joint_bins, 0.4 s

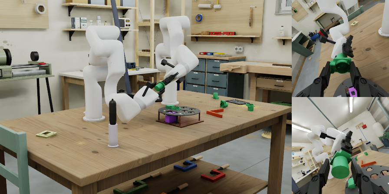R joints -14 32 0 138 81 117 -139, 399 -154 201, 0 91 42, 86 22 -46, 52. L joints 94 5 -56 132 100 51 -159, 403 -103 227, -1 -91 -40, -87 21 -45, 46. Camera 1681 -1496 498, -70 69 -18, 70 72 0

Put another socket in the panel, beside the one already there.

122 137 123 121 116 132 125 148 128 123 127 131 124 125 128 104
